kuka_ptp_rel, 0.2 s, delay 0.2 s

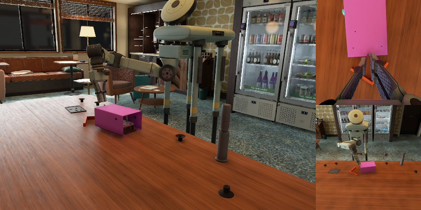R joints 45 100 -79 94 -69 89 -46, 744 90 138, -2 24 -97, 99 14 2, 10. Torso joints 581. Base. Camera 1307 1246 419, -61 -76 -24, -78 62 2

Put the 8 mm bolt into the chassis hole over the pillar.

PTP_REL {A1 2.07, A2 -5.98, A3 2.00, A4 -2.42, A5 4.07, A6 -0.76, A7 -5.33}
